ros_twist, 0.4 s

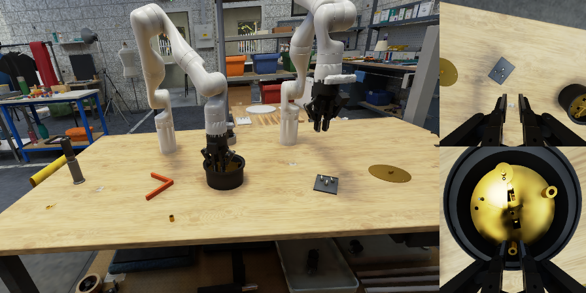R 451 -48 87, 0 0 -100, 37 93 0, 20. L 491 304 249, 1 0 -100, 16 -99 0, 20. Camera 1205 -25 501, -92 -2 -40, 1 100 -7

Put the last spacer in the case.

right_twist: {linear: {x: -0.001, y: 0.000, z: 0.029}, angular: {x: 0.00, y: 0.00, z: 0.00}}
right_gripper: {position: 0.020}
left_twist: {linear: {x: 0.000, y: 0.000, z: 0.000}, angular: {x: 0.00, y: 0.00, z: 0.00}}
left_gripper: {position: 0.020}
